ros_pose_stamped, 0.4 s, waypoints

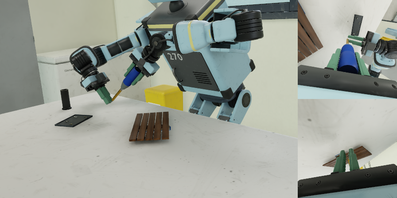R 528 -31 89, -20 53 -82, -94 -34 1, 11. L 483 85 188, 24 -69 -68, 23 -64 73, 36. Base. Camera 1299 1245 453, -59 -77 -24, -78 63 -8
right_pose: {position: {x: 0.5275, y: -0.0310, z: 0.0895}, orientation: {x: -0.781, y: 0.549, z: 0.246, w: 0.167}}
right_gripper: {position: 0.0106}
left_pose: {position: {x: 0.4830, y: 0.0848, z: 0.1884}, orientation: {x: 0.904, y: 0.155, z: 0.067, w: 0.393}}
left_gripper: {position: 0.0359}
base: {forward: 0.0000, left: 0.0000, turn_left: 0.000}

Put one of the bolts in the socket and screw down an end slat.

right_pose: {position: {x: 0.5969, y: -0.0786, z: 0.0744}, orientation: {x: -0.770, y: 0.618, z: 0.135, w: 0.081}}
right_gripper: {position: 0.0077}
left_pose: {position: {x: 0.4632, y: 0.1671, z: 0.2068}, orientation: {x: 0.964, y: 0.166, z: 0.033, w: 0.204}}
left_gripper: {position: 0.0001}
base: {forward: 0.0000, left: -0.0001, turn_left: 0.000}
